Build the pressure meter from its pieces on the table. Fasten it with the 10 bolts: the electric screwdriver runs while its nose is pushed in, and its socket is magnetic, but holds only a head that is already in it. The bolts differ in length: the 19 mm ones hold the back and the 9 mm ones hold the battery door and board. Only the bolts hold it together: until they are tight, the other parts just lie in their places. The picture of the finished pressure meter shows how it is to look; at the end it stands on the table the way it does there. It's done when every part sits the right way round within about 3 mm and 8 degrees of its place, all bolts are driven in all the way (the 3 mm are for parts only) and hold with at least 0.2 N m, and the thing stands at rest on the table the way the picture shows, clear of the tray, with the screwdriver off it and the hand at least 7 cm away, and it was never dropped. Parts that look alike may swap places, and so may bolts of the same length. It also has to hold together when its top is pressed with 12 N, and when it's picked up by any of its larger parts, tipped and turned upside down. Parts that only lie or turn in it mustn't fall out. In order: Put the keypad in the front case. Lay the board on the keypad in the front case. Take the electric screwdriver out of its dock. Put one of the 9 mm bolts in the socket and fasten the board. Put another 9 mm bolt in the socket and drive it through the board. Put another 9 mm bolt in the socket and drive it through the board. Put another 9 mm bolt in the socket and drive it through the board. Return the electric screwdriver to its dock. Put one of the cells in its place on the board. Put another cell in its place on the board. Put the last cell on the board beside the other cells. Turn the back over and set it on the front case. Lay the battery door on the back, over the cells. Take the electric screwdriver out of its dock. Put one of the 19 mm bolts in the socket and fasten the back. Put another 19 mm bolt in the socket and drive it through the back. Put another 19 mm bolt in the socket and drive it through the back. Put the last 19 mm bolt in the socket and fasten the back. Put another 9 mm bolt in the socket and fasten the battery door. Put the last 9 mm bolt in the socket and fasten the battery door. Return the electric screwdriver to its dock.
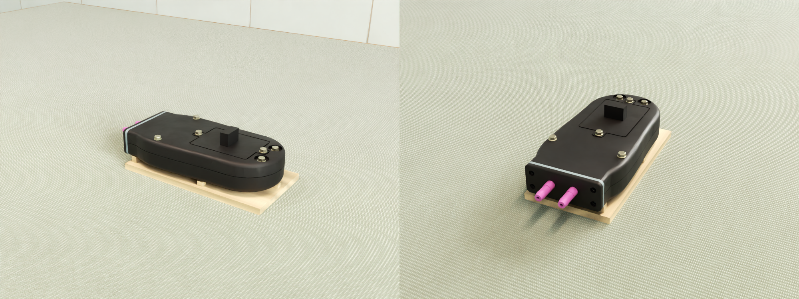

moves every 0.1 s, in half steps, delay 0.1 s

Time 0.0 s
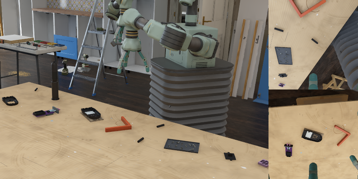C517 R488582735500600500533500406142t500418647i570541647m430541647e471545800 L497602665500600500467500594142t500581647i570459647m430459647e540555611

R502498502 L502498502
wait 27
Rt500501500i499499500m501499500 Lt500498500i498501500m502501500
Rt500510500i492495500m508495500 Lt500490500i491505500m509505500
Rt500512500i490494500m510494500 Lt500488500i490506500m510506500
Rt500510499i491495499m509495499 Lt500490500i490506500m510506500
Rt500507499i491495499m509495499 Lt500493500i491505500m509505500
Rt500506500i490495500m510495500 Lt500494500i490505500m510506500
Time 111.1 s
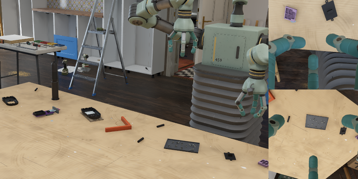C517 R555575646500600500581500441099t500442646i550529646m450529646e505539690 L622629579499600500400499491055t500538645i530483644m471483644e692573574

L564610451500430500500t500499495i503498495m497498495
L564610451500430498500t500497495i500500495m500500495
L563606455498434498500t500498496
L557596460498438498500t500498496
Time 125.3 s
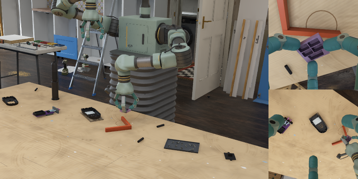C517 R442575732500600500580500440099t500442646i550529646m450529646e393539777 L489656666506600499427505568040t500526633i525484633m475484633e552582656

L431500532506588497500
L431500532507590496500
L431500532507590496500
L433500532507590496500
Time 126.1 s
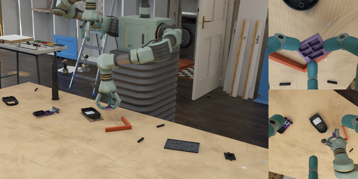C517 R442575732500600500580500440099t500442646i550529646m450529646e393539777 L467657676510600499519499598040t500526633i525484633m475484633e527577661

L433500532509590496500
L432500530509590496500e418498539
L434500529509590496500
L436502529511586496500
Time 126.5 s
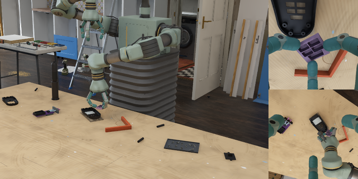C517 R441575732500600500580500440099t500442646i550529646m450529646e392539777 L458658680512599499557494582040t500526633i525484633m475484633e514575666

L442504528509578496500
L454512523507562496500
L470520514504542499500
L485522507
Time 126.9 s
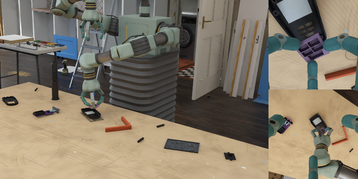C517 R441576732500600500580500440099t500442646i550529646m450529646e392539777 L449659684514599499584489553040t500526633i525484633m475484633e505576672

L496518503
hold
L502502502500502500500
L502498502
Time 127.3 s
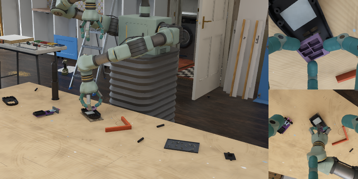C517 R441575732500600500580500440099t500442646i550529646m450529646e392539777 L448662684514599499587489548040t500526633i525484633m475484633e504577672

hold
hold
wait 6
Lm509503496
hold
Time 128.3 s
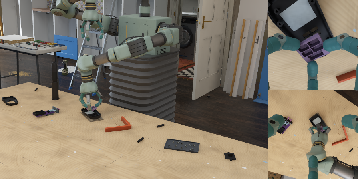C517 R441575732500600500580500440099t500442646i550529646m450529646e392539777 L448662685514599499587488547040t500526633i525484633m475484633e504577673

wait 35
L505506503
L509518504500498500500
L511530504
L509534502
L506526501
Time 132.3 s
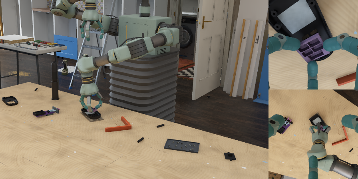C517 R441575732500600500580500440099t500442646i550529646m450529646e392539777 L449666685514599499587488548040t500526633i525484633m475484633e504580673

hold
L502504502
hold
hold
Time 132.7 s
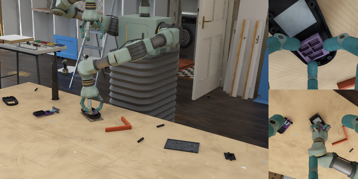C517 R441575732500600500580500440099t500442646i550529646m450529646e392539777 L449668685514599499587488548040t500526633i525484633m475484633e504581673

L502498502
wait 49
Lt500498500
hold
Lt500498499m509503495
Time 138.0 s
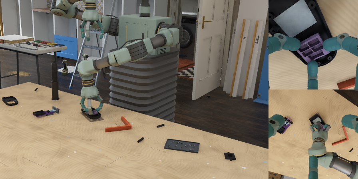C517 R441575732500600500580500440099t500442646i550529646m450529646e392539777 L449668685514599499587488548040t500526634i525484633m475484633e504581673

Li490503496
hold
Lm508503496
hold
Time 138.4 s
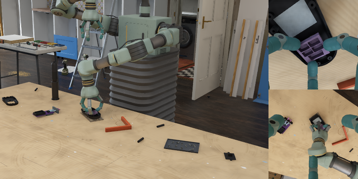C517 R441575732500600500580500440099t500442646i550529646m450529646e392539777 L449668685514599499587488548040t500526633i525484633m475485633e504581673

hold
hold
hold
Lt500497499
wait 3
L504498501502500500500i491503496
L506498501504500497500
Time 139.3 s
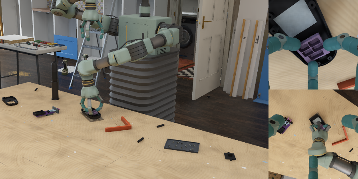C517 R441575732500600500580500440099t500442646i550529646m450529646e392539777 L449668685514599499587488548040t500526633i525484633m475485633e504581673

L508500500505500495500
L508502500m509503496
L506504501
L504504501
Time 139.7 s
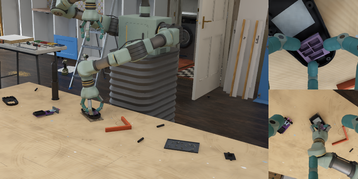C517 R441575732500600500580500440099t500442646i550529646m450529646e392539777 L450668685516599501587485548040t500526633i525484633m475485633e504582673

hold
L502500500
L502500500t500497498
hold
L502500502
